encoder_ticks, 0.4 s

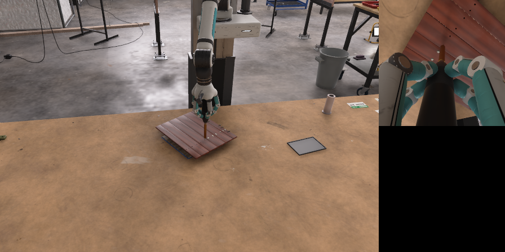R joints 18 56 79 3 46 146, 656 -180 182, -1 5 -100, -97 -23 0, 26, tips 0 -22 145, 19 -7 145, 11 16 145, -13 17 145, -22 -8 144. Torso joints 822. Base. Camera 1743 -397 864, -82 11 -56, 14 99 0
2251,2686,2948,2085,2575,3712,26,0,-22,145,19,-7,145,11,16,145,-13,17,145,-22,-8,144,822,0,0,2048

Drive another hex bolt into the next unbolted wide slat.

2253,2683,2952,2086,2573,3710,12,-3,1,131,-1,-5,134,-3,0,132,1,-8,127,13,-2,118,822,0,0,2048
